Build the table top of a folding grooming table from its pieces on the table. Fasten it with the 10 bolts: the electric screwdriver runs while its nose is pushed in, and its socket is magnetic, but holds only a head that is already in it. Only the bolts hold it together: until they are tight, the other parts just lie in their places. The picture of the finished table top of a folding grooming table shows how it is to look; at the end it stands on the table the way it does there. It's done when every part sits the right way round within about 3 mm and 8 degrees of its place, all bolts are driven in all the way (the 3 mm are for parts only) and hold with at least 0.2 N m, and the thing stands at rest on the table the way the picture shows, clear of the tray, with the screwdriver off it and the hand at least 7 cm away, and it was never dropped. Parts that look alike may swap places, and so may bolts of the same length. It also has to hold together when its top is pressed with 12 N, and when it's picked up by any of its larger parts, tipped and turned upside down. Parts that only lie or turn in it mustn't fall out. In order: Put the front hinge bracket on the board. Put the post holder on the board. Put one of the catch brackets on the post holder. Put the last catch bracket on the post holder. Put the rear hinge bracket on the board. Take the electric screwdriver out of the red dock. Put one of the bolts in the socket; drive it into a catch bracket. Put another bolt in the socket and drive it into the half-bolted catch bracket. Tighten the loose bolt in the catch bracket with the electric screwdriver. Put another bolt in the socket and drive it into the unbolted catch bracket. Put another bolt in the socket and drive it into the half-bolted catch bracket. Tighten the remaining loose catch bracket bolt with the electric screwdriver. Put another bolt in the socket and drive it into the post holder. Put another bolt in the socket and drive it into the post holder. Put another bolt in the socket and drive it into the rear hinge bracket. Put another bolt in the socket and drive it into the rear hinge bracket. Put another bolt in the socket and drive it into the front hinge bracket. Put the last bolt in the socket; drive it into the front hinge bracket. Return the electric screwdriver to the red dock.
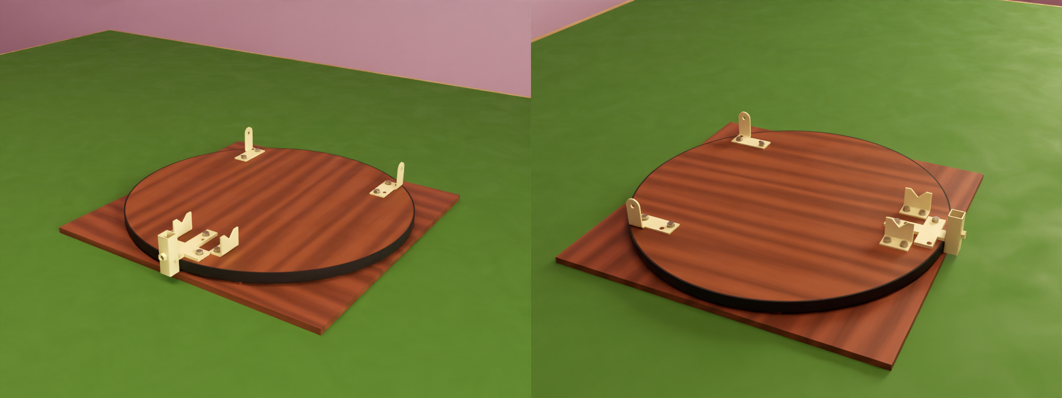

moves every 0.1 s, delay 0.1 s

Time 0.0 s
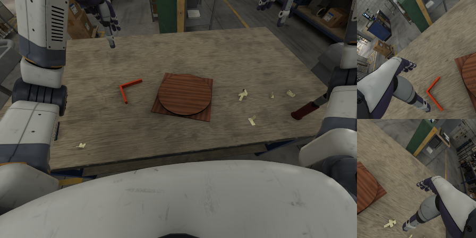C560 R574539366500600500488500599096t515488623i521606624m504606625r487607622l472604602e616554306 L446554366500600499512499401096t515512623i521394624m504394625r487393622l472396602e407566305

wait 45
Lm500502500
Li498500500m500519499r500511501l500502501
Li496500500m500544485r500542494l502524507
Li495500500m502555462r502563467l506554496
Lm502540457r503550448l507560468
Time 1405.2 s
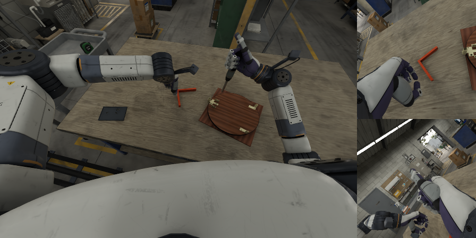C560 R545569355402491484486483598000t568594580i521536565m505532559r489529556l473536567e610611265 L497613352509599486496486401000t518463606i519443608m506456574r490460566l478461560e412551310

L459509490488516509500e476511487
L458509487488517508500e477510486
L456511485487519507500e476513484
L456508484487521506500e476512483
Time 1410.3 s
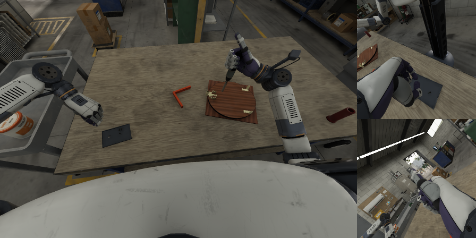C560 R545569355402491484486483598000t568594580i521536565m505532559r489529556l473536567e609611265 L410616310493597478407501536000t518463606i519443608m506456574r490460566l478461560e365564258

hold
hold
hold
hold
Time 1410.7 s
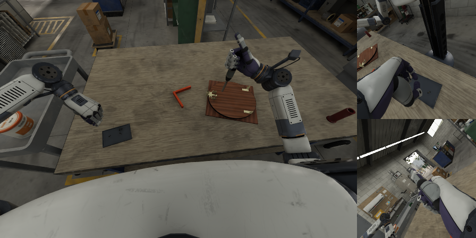C560 R545569355402491484486483598000t568594580i521536565m505532559r489529556l473536567e610611265 L410616310493597478407501536000t518463606i519443608m506456574r490460566l478461560e365564258

hold
hold
hold
hold
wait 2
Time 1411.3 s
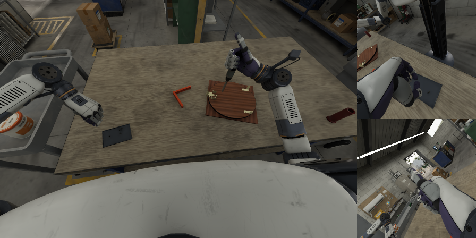C560 R545569355402491484486483598000t568594580i521536565m505532559r489529556l473536567e610611265 L410616310493597478407501536000t518463606i519443608m506456574r490460566l478461560e365564258

hold
L501508501
L502521504
L503534507
L504541509500501500500
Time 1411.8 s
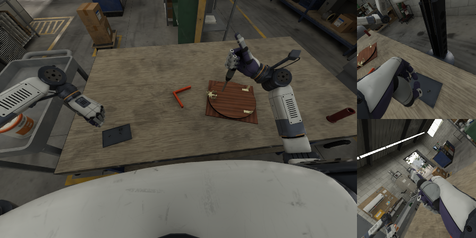C560 R545569355402491484486483598000t568594580i521536565m505532559r489529556l473536567e610611265 L410622311493597478407502536000t518463606i519443608m506456574r490460566l478461560e366565259

L503542508
L502539505
L501532501
L500525500
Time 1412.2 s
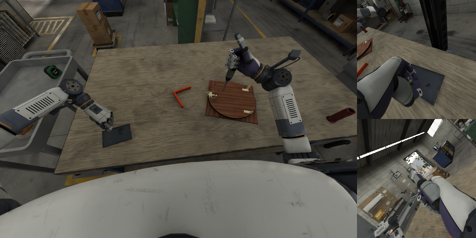C560 R545569355402491484486483598000t568594580i521536565m505532559r489529556l473536567e610611265 L412638314493597478407502537000t518463606i519443608m506456574r490460566l478461560e370572263

L499515499
L499507499
hold
hold
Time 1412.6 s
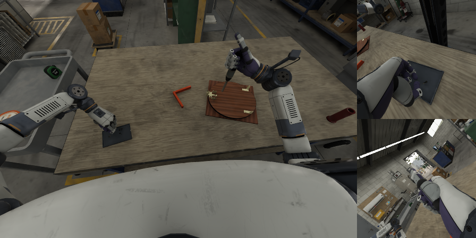C560 R545569355402491484486483598000t568594580i521536565m505532559r489529556l473536567e610611265 L411644314493597478407502537000t518463606i519443608m506456574r490460566l478461560e371575264

hold
hold
hold
hold
hold
L500500500
hold
hold
hold
hold
hold
hold
hold
hold
hold
hold
hold
hold
hold
hold
hold
hold
hold
hold
hold
Lt500502500i500499500
hold
Lt500499500i500502499
Li500501500
Li500501500
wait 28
L500501499
L499506494
L497512490e497499495
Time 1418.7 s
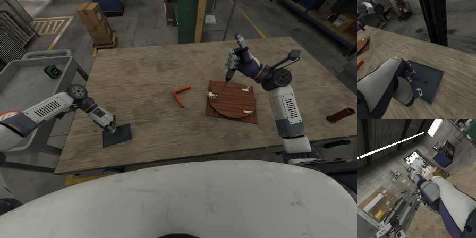C560 R545569355402491484486483598000t568594580i521536565m505532559r489529556l473536567e610611265 L412644314493597478407502537000t518462606i519443608m506456574r490460566l478461560e371575264

L497515492
L498513496
L500508499
hold
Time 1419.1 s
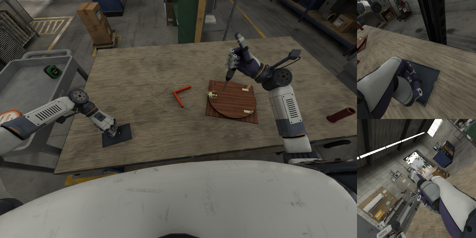C560 R545569355402491484486483598000t568594580i521536565m505532559r489529556l473536567e610611265 L411649311493597478407502537000t518462606i519443608m506456574r490460566l478461560e370575263

hold
hold
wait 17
L500502500
L500504499
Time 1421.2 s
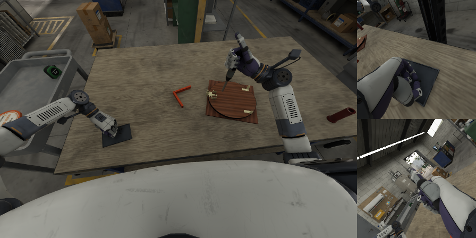C560 R545569355402491484486483598000t568594580i521536565m505532559r489529556l473536567e610611265 L411649311493597478407502537000t518462606i519443608m506456574r490460566l478461560e371575263

L500505499
L500505500
L500504500
L500504500
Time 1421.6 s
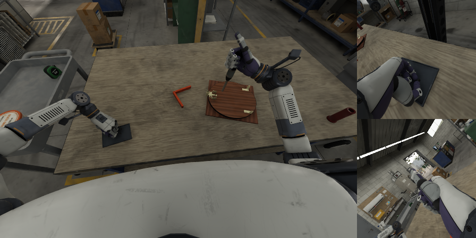C560 R545569355402491484486483598000t568594580i521536565m505532559r489529556l473536567e610611265 L411651311493597478407502537000t518462606i519443608m506456574r490460566l478461560e371576263

L500500500
hold
hold
hold
hold
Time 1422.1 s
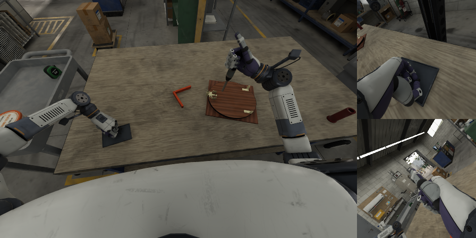C560 R545569355402491484486483598000t568594580i521536565m505532559r489529556l473536567e610611265 L411651311493597478407501537000t518462606i519443608m506456574r490460566l478461560e371576263

Lt500501501
hold
hold
hold
hold
Lt499501501
hold
hold
Lt499502500
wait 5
Lt500500501
L499501499t500499501i500503500
Lt500496501i500505500
L500502499t501496500i501505499
Lt501496500
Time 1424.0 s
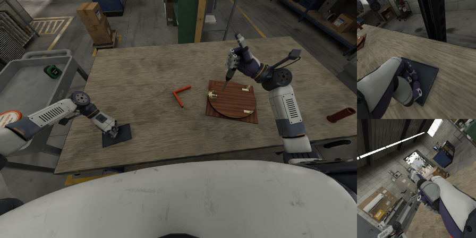C560 R545569355402491484486483598000t568594580i521536565m505532559r489529556l473536567e610611265 L410651311493597478407501537000t517461606i519446608m506456574r490460566l478461560e371576263

Lt500501500
L500500499t500498499i500504498m500500498r500500498l501500498
L500497499m500500497r500500497
L500494500m500500497r500500497l501500497
